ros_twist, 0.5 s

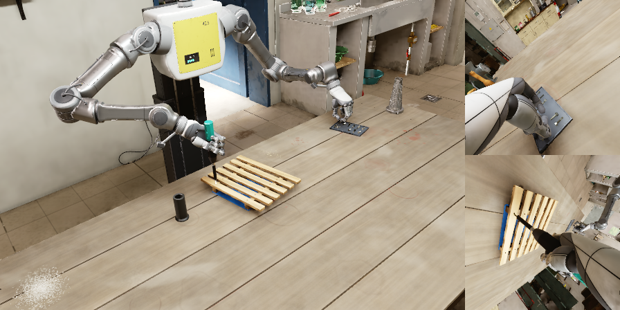R 593 -253 194, 94 17 -30, -29 84 -46, 0, tips 25 81 121, 25 86 105, 6 51 82, -12 47 78. L 508 473 38, 0 1 -100, -100 0 0, 0, tips 18 -40 122, 19 -62 124, 7 -46 80, -11 -44 72. Base. Camera 1603 -912 876, -71 50 -50, 61 79 -7

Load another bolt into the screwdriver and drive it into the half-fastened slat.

right_twist: {linear: {x: -0.002, y: -0.002, z: -0.003}, angular: {x: 0.00, y: 0.00, z: 0.00}}
right_gripper: {position: 0.000}
right_thumb: {thumb_x: 0.000, thumb_y: 0.000, thumb_z: 0.000}
right_index: {index_x: 0.000, index_y: 0.000, index_z: 0.000}
right_middle: {middle_x: 0.000, middle_y: 0.000, middle_z: 0.000}
right_ring: {ring_x: 0.000, ring_y: 0.000, ring_z: 0.000}
left_twist: {linear: {x: 0.000, y: 0.000, z: 0.000}, angular: {x: 0.00, y: 0.00, z: 0.00}}
left_gripper: {position: 0.001}
left_thumb: {thumb_x: 0.000, thumb_y: 0.000, thumb_z: 0.000}
left_index: {index_x: 0.000, index_y: 0.000, index_z: 0.000}
left_middle: {middle_x: 0.000, middle_y: 0.000, middle_z: 0.000}
left_ring: {ring_x: 0.000, ring_y: 0.000, ring_z: 0.000}
cmd_vel: {linear: {x: 0.000, y: 0.000}, angular: {z: 0.000}}
